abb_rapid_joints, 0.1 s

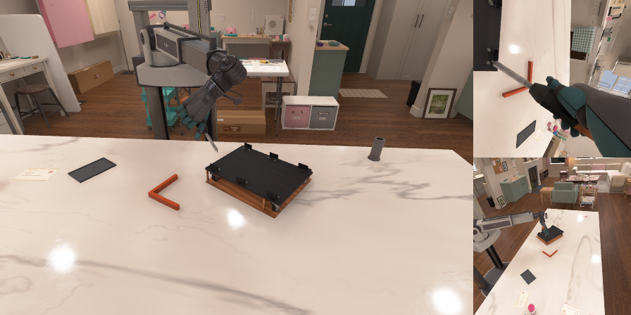R joints -37 87 201 -50 -98 22, 636 251 230, -31 -74 -60, 95 -19 -25, 0, tips 65 96 79, 21 43 85, 5 35 80, -11 32 76, -28 40 73. Torso joints 685. Base. Camera 1412 492 573, -85 -8 -52, -8 100 -1
MoveAbsJ [-36.8,87.1,200.7,-49.7,-97.9,21.6], vmax, fine, tool0;
g_MoveTo 0.0;
Set_thumb [65.1,96.2,78.6];
Set_index [21.3,43.5,85.5];
Set_middle [4.7,35.0,80.5];
Set_ring [-10.9,31.9,75.9];
Set_little [-27.8,40.1,72.5];
Set_torso [685.1];
Set_base [0.0,0.0,0.0];

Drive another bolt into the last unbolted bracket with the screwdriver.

MoveAbsJ [-39.7,87.1,211.8,-52.7,-93.5,17.1], vmax, fine, tool0;
Set_thumb [64.2,95.5,79.8];
Set_index [21.3,41.7,79.6];
Set_middle [4.9,34.4,73.7];
Set_ring [-10.9,31.4,70.3];
Set_little [-27.3,39.9,70.9];
Set_base [0.0,-0.2,0.0];
